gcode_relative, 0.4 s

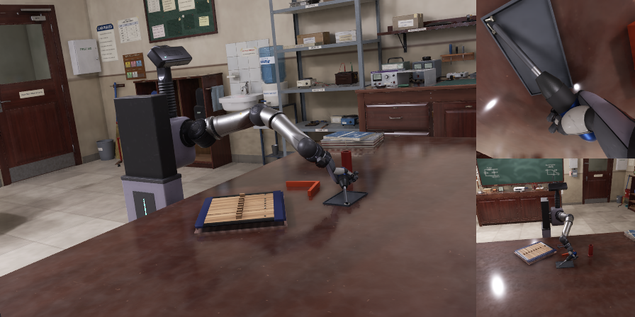R 108 -826 56, 43 -90 -12, 21 23 -95, 0, tips 12 50 97, 17 40 99, 4 30 99, -9 39 95. Base. Camera -1496 -1586 526, 76 61 -20, 60 -79 -11

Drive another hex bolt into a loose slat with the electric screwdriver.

G91 G1 X10.8 Y-14.7 Z6.5 A0.0 B-0.1 C-4.5 S0.0
